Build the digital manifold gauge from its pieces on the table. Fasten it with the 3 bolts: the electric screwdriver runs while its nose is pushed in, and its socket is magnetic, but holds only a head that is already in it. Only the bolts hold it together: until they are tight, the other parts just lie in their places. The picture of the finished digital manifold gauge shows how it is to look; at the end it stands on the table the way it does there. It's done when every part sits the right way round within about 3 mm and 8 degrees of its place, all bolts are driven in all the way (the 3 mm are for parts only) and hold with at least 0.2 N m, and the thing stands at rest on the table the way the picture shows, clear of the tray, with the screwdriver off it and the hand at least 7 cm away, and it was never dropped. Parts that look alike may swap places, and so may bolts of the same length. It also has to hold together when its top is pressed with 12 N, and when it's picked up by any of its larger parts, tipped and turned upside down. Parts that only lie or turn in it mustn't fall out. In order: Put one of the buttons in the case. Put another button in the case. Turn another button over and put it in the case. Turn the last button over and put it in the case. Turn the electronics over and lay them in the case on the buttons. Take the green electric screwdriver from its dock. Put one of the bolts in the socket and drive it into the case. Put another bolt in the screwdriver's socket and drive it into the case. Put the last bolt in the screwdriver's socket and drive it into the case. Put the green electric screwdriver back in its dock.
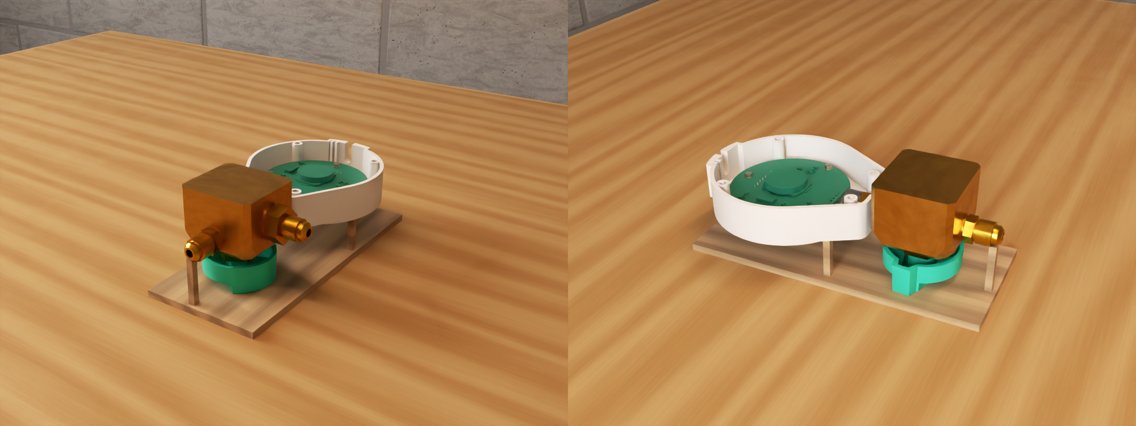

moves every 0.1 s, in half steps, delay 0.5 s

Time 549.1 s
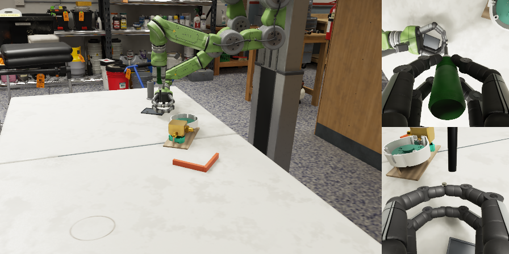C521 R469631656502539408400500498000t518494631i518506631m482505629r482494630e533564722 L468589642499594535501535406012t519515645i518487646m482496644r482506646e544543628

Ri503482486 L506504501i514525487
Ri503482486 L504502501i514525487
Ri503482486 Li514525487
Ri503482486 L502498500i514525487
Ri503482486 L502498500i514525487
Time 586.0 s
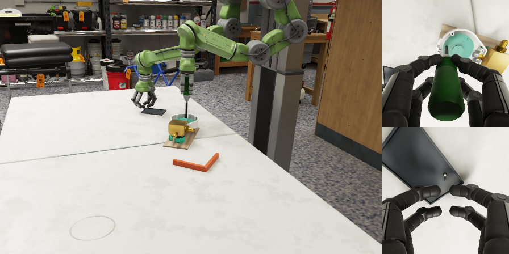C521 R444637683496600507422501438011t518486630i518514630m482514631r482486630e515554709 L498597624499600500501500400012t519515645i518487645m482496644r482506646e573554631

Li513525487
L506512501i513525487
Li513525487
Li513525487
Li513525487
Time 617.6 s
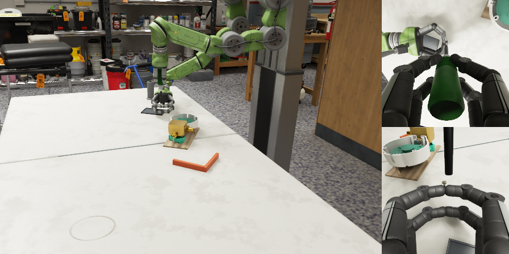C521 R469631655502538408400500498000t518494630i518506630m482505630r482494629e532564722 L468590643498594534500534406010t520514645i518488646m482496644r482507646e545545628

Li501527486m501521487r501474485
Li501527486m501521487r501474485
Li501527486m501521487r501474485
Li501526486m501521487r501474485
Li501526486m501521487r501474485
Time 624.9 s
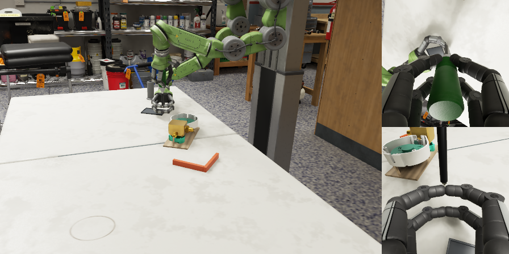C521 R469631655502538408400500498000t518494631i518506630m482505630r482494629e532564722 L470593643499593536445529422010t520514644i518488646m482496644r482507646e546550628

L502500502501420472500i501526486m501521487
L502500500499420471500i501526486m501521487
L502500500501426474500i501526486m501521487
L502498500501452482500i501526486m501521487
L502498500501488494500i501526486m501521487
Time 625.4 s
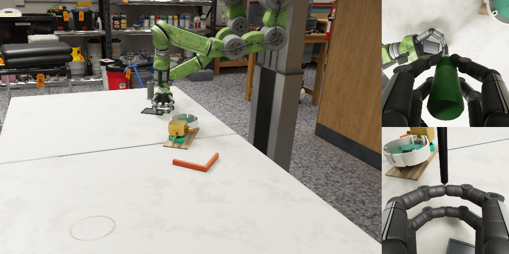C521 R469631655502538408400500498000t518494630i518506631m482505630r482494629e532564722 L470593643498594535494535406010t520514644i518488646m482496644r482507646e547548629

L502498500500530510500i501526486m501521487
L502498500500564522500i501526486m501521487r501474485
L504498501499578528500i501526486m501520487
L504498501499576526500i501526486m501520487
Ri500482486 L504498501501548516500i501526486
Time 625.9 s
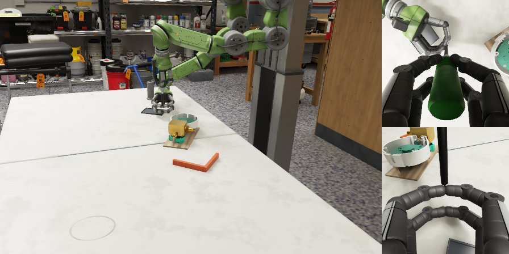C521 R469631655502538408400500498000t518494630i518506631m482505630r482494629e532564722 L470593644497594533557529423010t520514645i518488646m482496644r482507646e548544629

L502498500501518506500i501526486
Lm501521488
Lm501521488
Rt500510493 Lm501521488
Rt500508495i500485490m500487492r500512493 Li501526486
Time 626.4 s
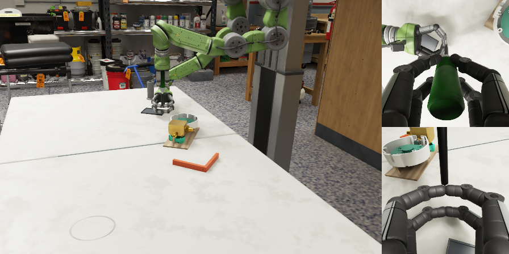C521 R469631655502538408400500498000t518494630i518506631m482505630r482494629e532564722 L470593644498594534509534406010t520514645i518488646m482496644r482507646e547547629

Rt500506496i500488491m500489493r500510494 Li501526486m501521487
Rt500505497i500490493m500491495r500508496 Li501526486m501521487
Rt500504498i500491494m500492496r500507497 Li501526486
Ri500492494m500493496r500506497 Li501526486
Rt500503498m500493496 Li501526486
Ri500493495m500494496r500505497 Li501526486
L504496501i501526486
Rt500503499m500494497 L502494498i501526486
Rr500505498 L503490496i501526486
L503486496i501526486
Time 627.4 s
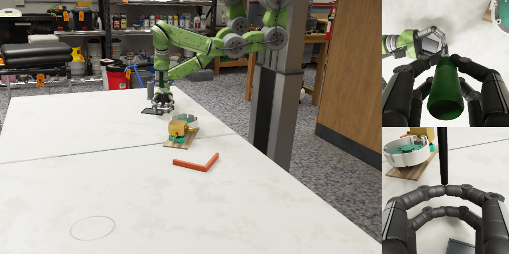C521 R469631655502538408400500498000t518494631i518506631m482505630r482494630e532564722 L470593644498594534501534406010t520514645i518488646m482496644r482507646e547547629

L503482496i501526486
Ri500494496m500495497 L503482494i501526486
Rt500503498i500496498m500494497 L505484495i501526486
L505484495i501526486
L503488496i501526486
Li501526486
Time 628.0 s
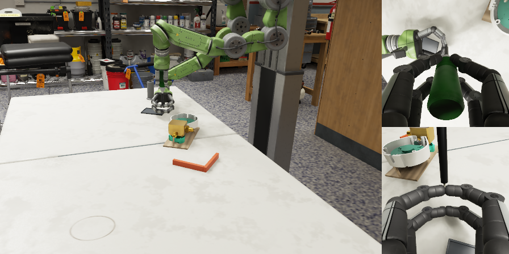C521 R469631655502538408400500498000t518494631i518506631m482506631r482494630e532564722 L470592643498594534501534406010t520514645i518488646m482496644r482507646e547547629

L502496498i501526486
Li501526486
Li501526486m501520488
Li501526486
hold
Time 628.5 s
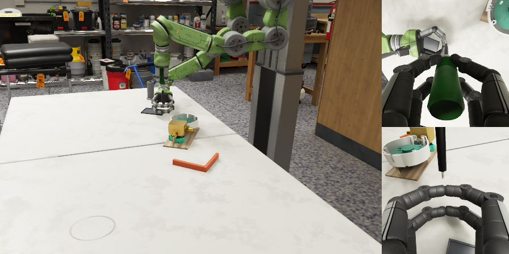C521 R469631655502538408400500498000t518495630i518505630m482505631r482494630e532564722 L471589642498594534501535406010t520514645i518488646m482496644r482507646e547545628

hold
hold
hold
hold
hold
hold
hold
hold
hold
hold
hold
hold
hold
hold
hold
Lt498484492
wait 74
Lt499484492
hold
hold
R500494510502500502500t500502499i500497498m500495497r500504498 L512496492i500527486
R497488530503498507500t500497499i500502499m500501498r500499499 L526494478496500501500
R489478547509490518500t500493500i500507500m500506499r500494500 L544490461492500501500
R479468557518478534500t500492501i500509501m500508500r500493501 L563484446486500499500
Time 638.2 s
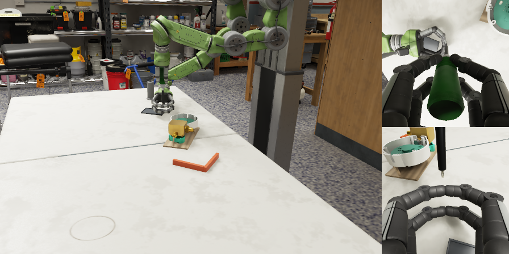C521 R469631655502538408400500498000t518495630i518505630m482505631r482494630e532564722 L471589642498594534501535406010t520513644i518488646m482496644r482507646e547545628

R473466560528470546500t500494501r500494501 L575480437482500499500e553504498
R467466555532464547500 L577480433480500498500
R466468551534460545500 L577484433480500498500
R463468546535458541500 L577488435478502498500
R463470544538456537500 L575498437476502498500t498485492
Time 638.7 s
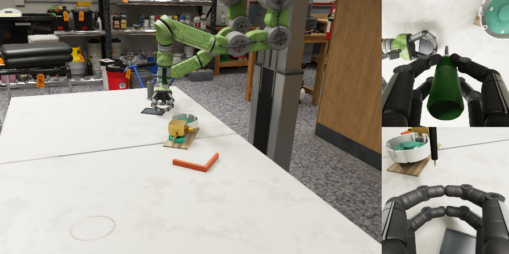C521 R468629661502541409400494495000t518492630i518507629m482507630r482492630e533563723 L475588637498595532501532405010t520513644i518487646m482496644r482507646e552545628

R461468544540454536500 L570512440476500498500
R461470544541454534500 L555528453482500497500
R458470541541456532500 L531540475490500498500
R456470543546456529500 L512536492t498485493
R452468548548456527500 L504518499
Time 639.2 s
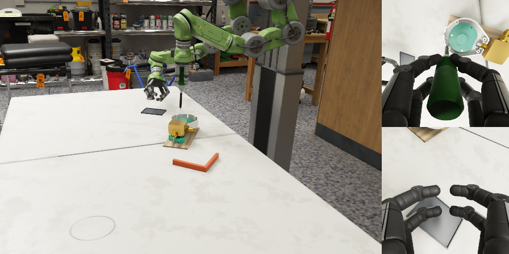C521 R460621676508567426417463458012t518486631i518514631m482514631r482486631e530558724 L494584619497599515501515401010t520513644i518488646m482496644r482507646e568546628

R451466554547460523500
R453466558546466517500
R457468555541474512500 Li501527486
R465474544529482507500 Li501527486
R478482531517492505500 Li501527486
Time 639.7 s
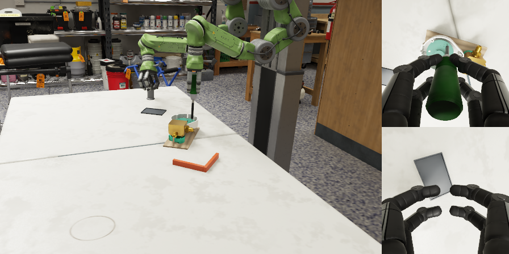C521 R451615687509589456450466421012t518486631i518514631m482514631r482486631e521553722 L505591609497600502501502400010t520513644i518487646m482496644r482506646e577553629

R491490515509498504500 Li501527486
Li501527486
Li501527486
Li501527486
R502498500 Li501527486
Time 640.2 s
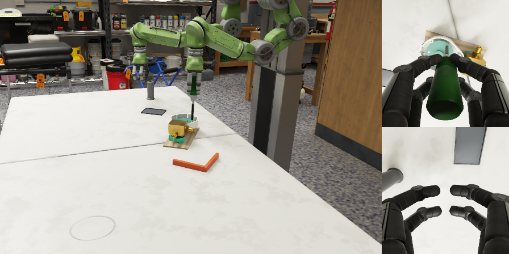C521 R438608703502600495481495402012t518486631i518514631m482514631r482486631e513549719 L505592609497600502501502400010t520513644i518488646m482496644r482506646e577553630

Li501527486
Li501527486r501474485
Li501527486r501474485
Li501527486r501474485
Li501527486r501474485
Li501527486r501474485
Li501527486m501520489r501474485
Li501527486m501520489r501474485
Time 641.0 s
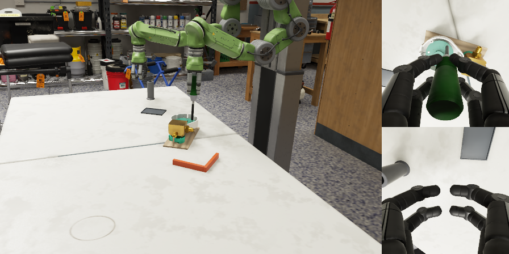C521 R436606706501600501483501401012t518486631i518514631m482514631r482486631e512549718 L505592609498600502501502400010t520513644i518487646m482496644r482506646e577553630

Li501527486m501520489r501474485
Li501527486m501520488r501474485
Li501527486m501520488r501474485
Li501527486m501520488r501474485
Li501527486m501520488r501474485
Li501527486m501520488r501474485
Li501527486m501520488r501474485
Li501527485m501520488r501474485
Li501527485m501520488r501474485
Li501527486m501520488r501474485
Li501527486m501520488r501474485
Li501527486m501520488r501474485
Li501527485m501520488r501474485
Li501527485m501520488r501474485
Li501527485m501520488r501474485
Li501527486m501520488r501474485
Li501527485m501520488r501474485
Li501527485m501520488r501474485
Li501527485m501520488r501474485
Li501527485m501520488r501474485
Li501527485m501520488r501474485
Li501527485m501520488r501474485
Li501527485m501520488r501474485
Li501527485m501520488r501474485
Li501527485m501520488r501474485
Lt497486493i501527485m501520488r501474485
Li502527485m501520488r501474485
Li502527485m502520488r501474485
Li502527485m502520488r501474485
Li502527485m502520488r501474485
Li502527485m502520488r501474485
Li502527485m502520488r501474485
Li502527485m502520488r501474485
Li502527485m502520487r501474484
Li502527485m502520487r501474484
Li502527485m502520488r501474485
L502500502i502527485m501520488r501474485
L504504503i502527485m501520488r501474485
L506506501i502527485m501520488r501474485
Li501527485m501520488r501474485
Li501527485m501520488r501474485
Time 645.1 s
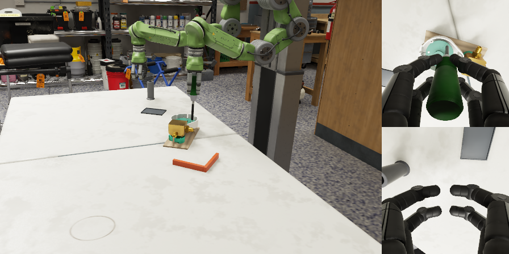C521 R436606706501600501483501401012t518486631i518514631m482514631r482486631e512549718 L505592609498600502501502400010t520513644i518488646m482496644r482506646e577553630

Li501527485m501520488r501474485
Li501527485m501520488r501474485
Li501527485m501520488r501474485
Li501527485m501520488r501474485
Li501527485m501520488r501474485
Li501527485m501520488r501474485
Li501527485m501520488r501474485
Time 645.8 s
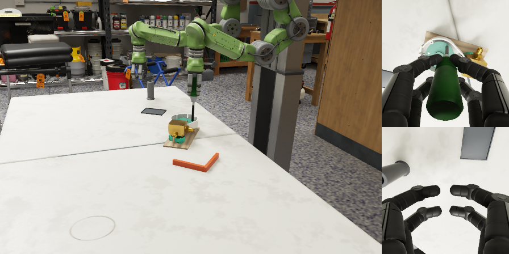C521 R436606706501600501483501401012t518486631i518514631m482514631r482486631e512549718 L506593609498600502501502400010t520513644i518488646m482496644r482506646e578554630

Li501527485m501520488r501474485
Li501527485m501520488r501474485
Li501527485m501520488r501474485
Li501527485m501520488r501474485
Li501527485m501520488r501474485
Li501527485m501520488r501474485
Li501527485m501520488r501474485
Li501527485m501520488r501474485
Lt498486493i501527485m501520488r501474485
Li501527485m501520488r501474485
Li501527485m501520488r501474485
Li501527485m501520488r501474485
Li501527485m501520488r501474485
Li501527485m501520488r501474485
Li501527485m501520488r501474485
Li501527485m501520488r501474485
Li501527485m501520488r501474485
Li501527485m501520488r501474485
Li501527485m501520488r501474485
Li501527485m501520488r501474485
Li501527485m501520488r501474485
Li501527485m501520488r501474485
Li501527485m501520488r501474485
Li501527485m501520488r501474485
Li501527485m501520488r501474485
L504498501i501527485m501520488r501474485
L504504499i501527485m501520488r501474485
L504508499i501527485m501520488r501474485
L502504500i501527485m501520488r501474485
L500504502i501527485m501520488r501474484
Li501527485m501520488r501474484
Li501527485m501520488r501474484
L502502500i501527485m501520488r501474484
Li501527485m501520488r501474484
Li501527485m501520488r501474484
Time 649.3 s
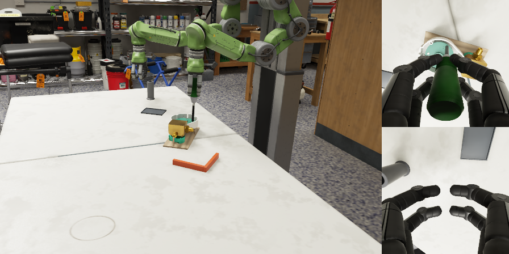C521 R436606706501600501483501401012t518486631i518514631m482514631r482486631e512549718 L506594609497600502501502400010t520513644i518488646m482496644r482506646e578555630

L502498500i501527485m501520488r501474484
L504492501i501527485m501520488r501474484
L504490499i501527485m501520488r501474485
Li501527485m501520488r501474484
Li501527485m501520488r501474484
L502496502i501527485m501520488r501474484
Li501527485m501520488r501474484
Li501527485m501520488r501474484
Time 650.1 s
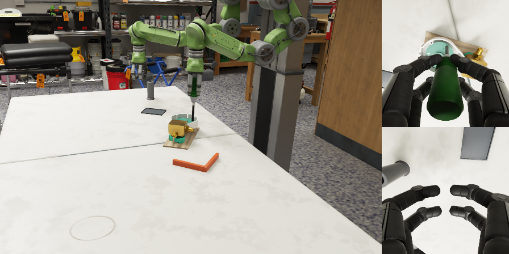C521 R436606706501600501483501401012t518486631i518514631m482514631r482486631e512549718 L506593609498600502501502400010t520513644i518488646m482496644r482506646e578554630

Li501527485m501520488r501474485
Li501527485m501520488r501474485
Li501527485m501520488r501474484
Li501527485m501520488r501474484
Li501527485m501520488r501474484
Li501527485m501520488r501474485
Li501527485m501520488r501474485
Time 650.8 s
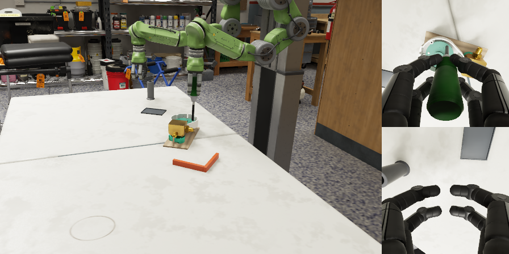C521 R436606706501600501483501401012t518486631i518514631m482514631r482486631e512549718 L506593609498600502501502400010t520513644i518488646m482496644r482506646e578554630

Li501527485m501520488r501474485
Li501527485m501520488r501474484
Li501527485m501520488r501474484
Li501527485m501520488r501474485
Li501527485m501520488r501474485
Li501527485m501520488r501474485
Li501527485m501520488r501474485
Li501527485m501520488r501474485
Lt498486494i501527485m501520488r501474485
Li501527485m501520488r501474485
Li501527485m501520488r501474484
Li501527485m501520488r501474484
Li501527485m501520488r501474484
Li501527485m501520488r501474484
Li501527485m501520488r501474484
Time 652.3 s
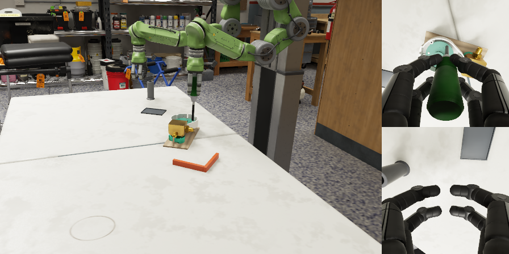C521 R436606706501600501483501401012t518486631i518514631m482514631r482486631e512549718 L506593609498600502501502400010t520513644i518488646m482496644r482506646e578554630

Li501527485m501520488r501474484
Li501527485m501520488r501474484
Li501527485m501520488r501474484
Li501527485m501520488r501474484
Li501527485m501520488r501474484
Li501527485m501520488r501474484
Li501527485m501520488r501474484
Li501527485m501520488r501474484
Li501527485m501520488r501474484
Li501527485m501520488r501474484
Lt498485493i501527485m501520488r501474484
Li501527485m501520488r501474484
Li501527485m501520488r501474484
Li501527485m501520488r501474484
Li501527485m501520488r501474484
Li501527485m501520488r501474484
Li501527485m501520488r501474484
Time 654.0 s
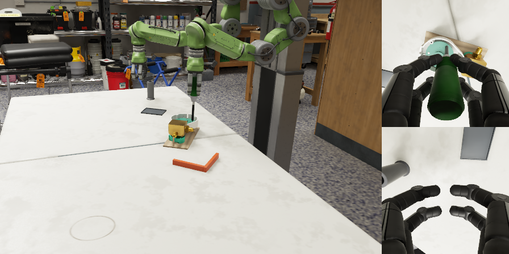C521 R436606706501600501483501401012t518486631i518514631m482514631r482486631e512549718 L506593609498600502501502400010t520514644i518488646m482496644r482506646e578554630

Li501527485m501520488r501474484
Li501527485m501520488r501474484
Li501527485m501520488r501474484
Li501527485m501520488r501474484
Li501527485m501520488r501474484
L502500500i501527485m501520488r501474484
L504506499i501527485m501520488r501474484
L502508498i501527485m501520488r501474484
Li501527485m501520488r501474484
L500500502i501527485m501520488r501474484
Li501527485m501520488r501474484
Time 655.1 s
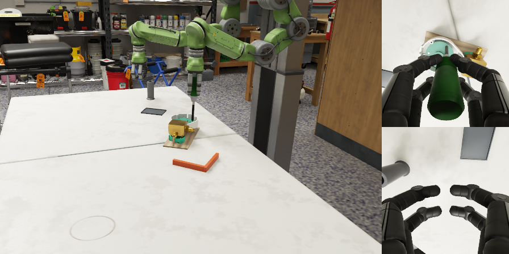C521 R436606706501600501483501401012t518486631i518514631m482514631r482486631e512549718 L506593609498600502501502400010t520514644i518488646m482496644r482506646e578554630

Li501527485m501520488r501474484
L502496500i501527485m501520488r501474484
Li501527485m501520488r501474484
Li501527485m501520488r501474484
L502500500i501527485m501520488r501474484
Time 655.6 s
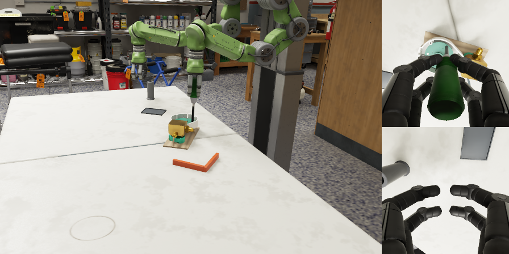C521 R436606706501600501483501401012t518486631i518514631m482514631r482486631e512549718 L506594609498600502501502400010t520514644i518488646m482496644r482506646e578555630

L502504500i501527485m501520488r501474484
L502508502i501527485m501520488r501474484
L502508502i501527485m501520488r501474484
L504510501i501527485m501520488r501474484
L502512498i501527485m501520488r501474484
L502512498i501527485m501520488r501474484
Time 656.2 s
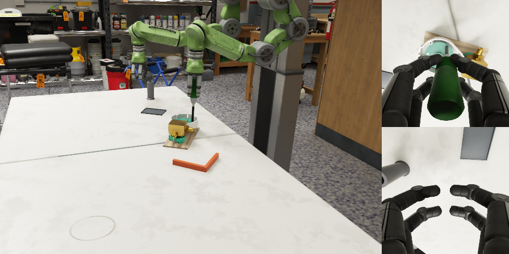C521 R436606706501600501483501401012t518486631i518514631m482514631r482486631e512549718 L506595609498600502501502400010t520514644i518488646m482496644r482506646e578555630

L504510499i501527485m501520488r501474484
Li501527485m501520488r501474484
L504510501i501527485m501520488r501474484
Li501527485m501520488r501474484
Li501527486m501520489r501474485
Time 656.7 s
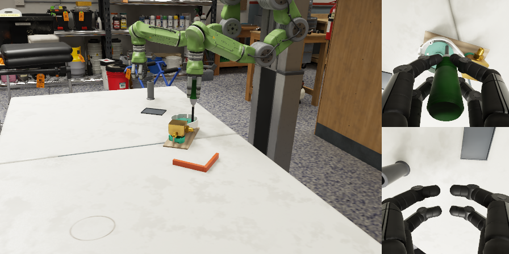C521 R436606706501600501483501401012t518486631i518514631m482514631r482486631e512549718 L505596609497600502501502400010t520513644i518488645m482496644r482506646e578556630

Li501527485m501520488r501474484
L504508499i501527485m501520488r501474484
Li501527485m501520488r501474484
Li501527485m501520488r501474484
Li501527485m501520488r501474484
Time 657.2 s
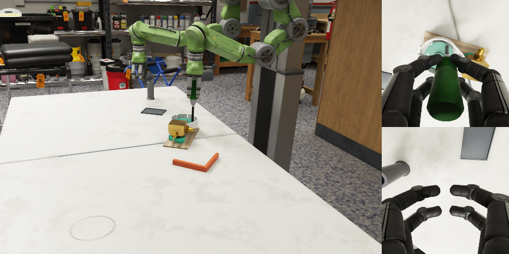C521 R436606706501600501483501401012t518486631i518514631m482514631r482486631e512549718 L505596609497600502501502400010t520513644i518488645m482496644r482506646e578556630

Li501527486m501520489r501474485
Li501527486m501520489r501474485
Li501527485m501520488r501474484
Li501527485m501520488r501474484
Li501527485m501520488r501474484
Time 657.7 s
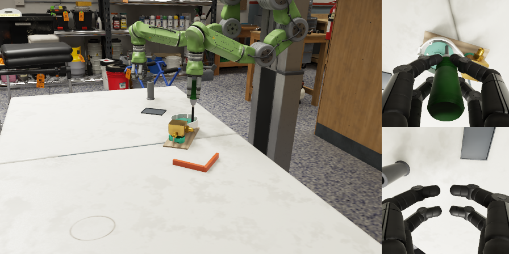C521 R436606706501600501483501401012t518486631i518514631m482514631r482486631e512549718 L505596609497600502501502400010t520513644i518488645m482496644r482506646e578556630

L504510501i501527486m501520489r501474485
Li501527486m501520489r501474485
Li501527486m501520489r501474485
Li501527485m501520488r501474484
Li501527485m501520488r501474484
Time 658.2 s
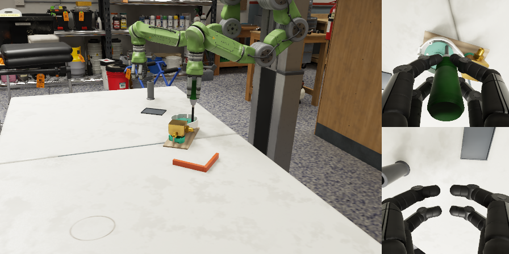C521 R436606706501600501483501401012t518486631i518514631m482514631r482486631e512549718 L505596609497600502501502400010t520513644i518488645m482496644r482506646e578556630

Li501527485m501520488r501474484
Li501527486m501520489r501474485
Li501527486m501520489r501474485
Li501527486m501520489r501474485
L504510501i501527486m501520488r501474484
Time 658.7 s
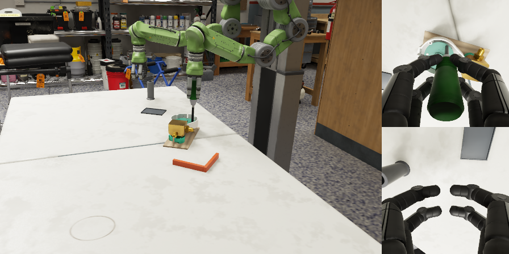C521 R436606706501600501483501401012t518486631i518514631m482514631r482486631e512549718 L505597609497600502501502400010t520513644i518488645m482496644r482506646e578556630

Li501527486m501520488r501474484
Li501527486m501520488r501474484
Li501527486m501520489r501474485
Li501527486m501520489r501474485
Li501527486m501520488r501474484
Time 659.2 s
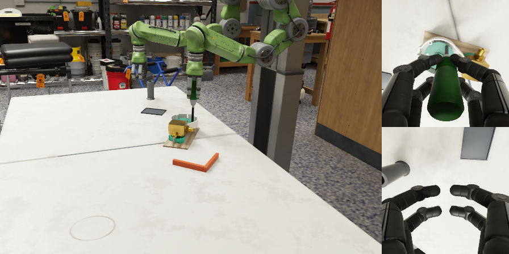C521 R436606706501600501483501401012t518486631i518514631m482514631r482486631e512549718 L505597609497600502501502400010t520513644i518488645m482496644r482506646e578556630

Li501527486m501520488r501474484
Li501527486m501520488r501474484
Li501527486m501520488r501474484
Li501527486m501520488r501474484
L504510501i501527486m501520488r501474484
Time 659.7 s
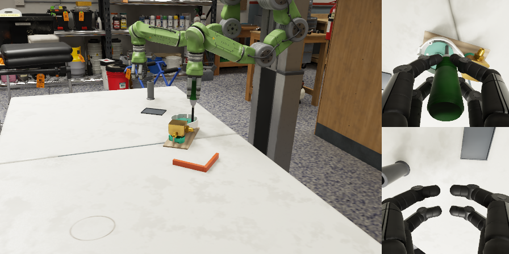C521 R436606706501600501483501401012t518486631i518514631m482514631r482486631e512549718 L505597609497600502501502400010t520513644i518488645m482496644r482506646e578556630

Li501527486m501520488r501474484
Li501527486m501520488r501474484
Li501527486m501520488r501474484
Lt498487494m500520488r500472484
hold
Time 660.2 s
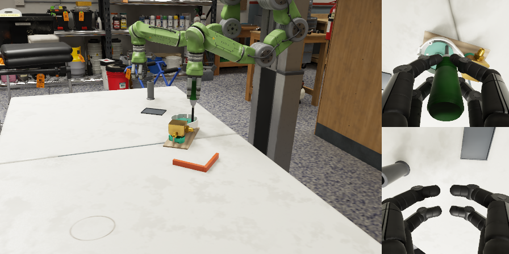C521 R436606706501600501483501401012t518486631i518514631m482514631r482486631e512549718 L505597609497600502501502400010t520513644i518488645m482496644r482506646e578556630

Lr500473484
hold
hold
hold
hold
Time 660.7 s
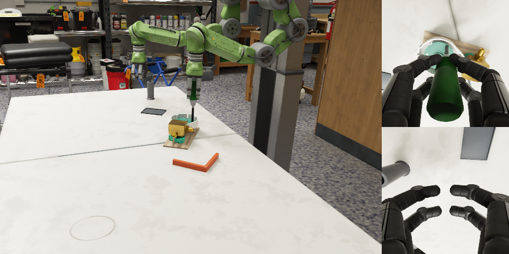C521 R436606706501600501483501401012t518486631i518514631m482514631r482486631e512549718 L505597609497600502501502400009t520512644i518487645m482497644r482507646e578556630

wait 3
L504506499
L504494499
L504480499
L504472501
L500462498
L502462500
L504464501
L504476503
hold
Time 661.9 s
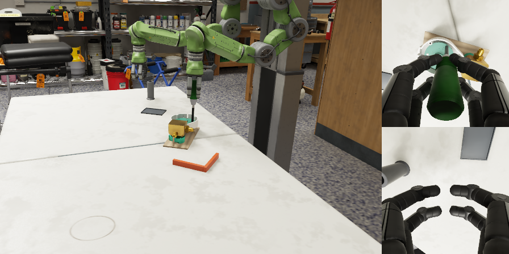C521 R436606706501600501483501401012t518486631i518514631m482514631r482486631e512549718 L506596609498600502501502400009t521513644i518487646m482497644r482507646e578555630

hold
hold
hold
hold
hold
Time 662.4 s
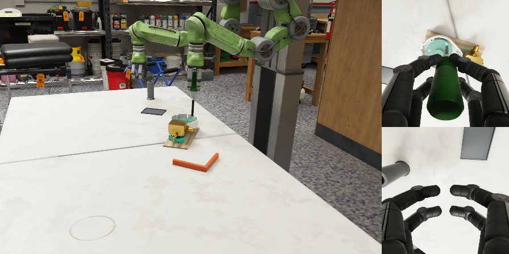C521 R436606706501600501483501401012t518486631i518514631m482514631r482486631e512549718 L506587609497600502501502400009t521513644i518487646m482497644r482507646e577550629

hold
hold
hold
hold
hold
hold
hold
hold
hold
hold
hold
hold
hold
Lr500473485
hold
Lt498486493
hold
hold
hold
hold
hold
hold
hold
hold
hold
hold
hold
hold
hold
hold
hold
hold
hold
hold
hold
hold
hold
hold
hold
hold
hold
hold
hold
hold
hold
hold
Lr500474485
hold
Li500527486
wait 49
Lt498485492
hold
hold
hold
L500494502
L492482511
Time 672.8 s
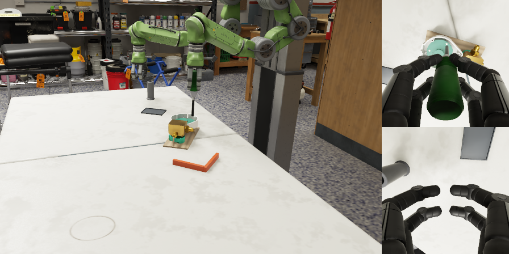C521 R436606706501600501483501401012t518486631i518514631m482514631r482486631e512549718 L505587609498600502501502400009t521513644i518487646m482497644r482507646e577550629

L482468523
L462466542e464480497
L444470559
L434476571500502500500
L431480575
L431486575e435488512
